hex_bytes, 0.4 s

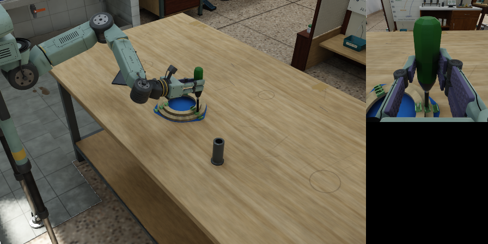R 53 762 1205, 82 20 54, 55 -1 -83, 33. Base. Camera 927, 0 62 78, 100 0 0

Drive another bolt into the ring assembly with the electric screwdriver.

7DF80080D800800800D5C800800800
